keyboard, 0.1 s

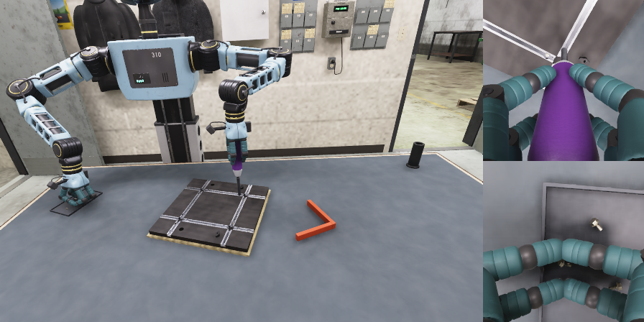R -625 548 755, -5 98 -18, -96 0 28, 0, tips 19 -6 107, 19 5 107, -19 5 107, -19 -5 107. L -33 381 753, -1 100 0, -20 0 98, 10, tips 21 12 130, 19 -14 130, -19 -7 128, -19 8 128. Base. Camera 548, -2 46 89, 100 5 0

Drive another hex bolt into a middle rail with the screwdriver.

R> r2 L> x10
